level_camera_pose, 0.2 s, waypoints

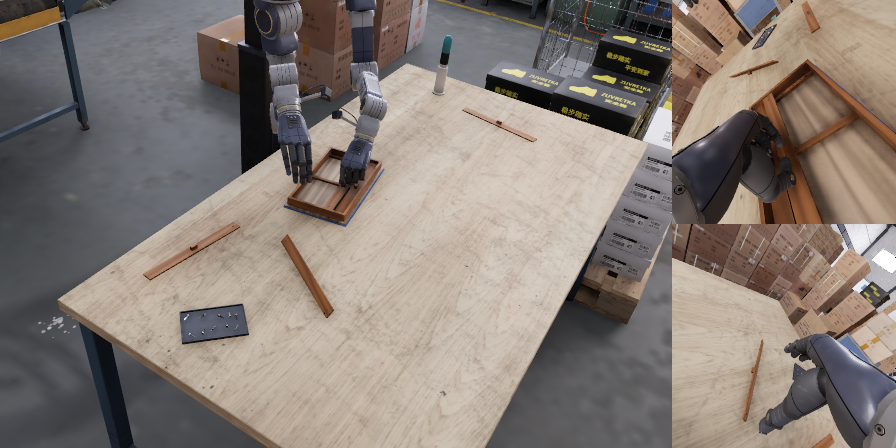R -24 894 1330, 6 97 -24, 25 -24 -94, 96, tips 15 -12 123, 21 106 124, 4 106 125, -13 107 122, -28 104 102. L 111 1094 1567, -2 100 -3, 38 4 92, 6, tips 17 -32 106, 18 -62 108, 6 -44 66, -10 -42 59, -21 -41 54. Base. Camera 1115, 4 62 78, 100 -7 0
R494723583506597476525476406096t500500500i500500500m500500500r500500500l500500500 L528773642498600497538504592006t500500500i500500500m500500500r500500500l500500500 B500500500

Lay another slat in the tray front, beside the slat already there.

L528774642499600499538501592000t500498500i501504498m500500501r499500500l501501501
